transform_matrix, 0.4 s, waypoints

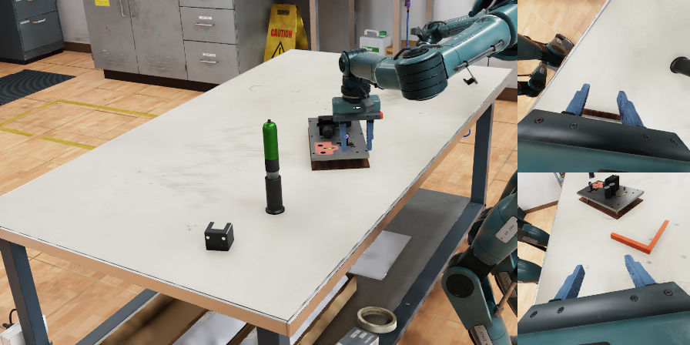R 474 -336 94, 5 84 -54, 100 -5 1, 73. L 368 329 132, 0 0 -100, 87 49 -1, 50. Base. Camera -265 1711 776, 50 -75 -42, -85 -53 -7
right matrix: 0.021 0.999 0.047 0.474 0.542 -0.051 0.839 -0.336 0.840 0.008 -0.542 0.094; gripper: 0.073
left matrix: -0.491 0.871 -0.005 0.368 0.871 0.491 -0.003 0.329 -0.001 -0.006 -1.000 0.132; gripper: 0.050
base: 0.000 0.000 0.000

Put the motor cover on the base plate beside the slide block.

right matrix: 0.020 0.999 0.048 0.474 0.541 -0.051 0.839 -0.337 0.841 0.009 -0.541 0.094
left matrix: -0.491 0.871 -0.004 0.368 0.871 0.491 -0.002 0.328 0.000 -0.005 -1.000 0.132
base: 0.000 -0.037 0.001
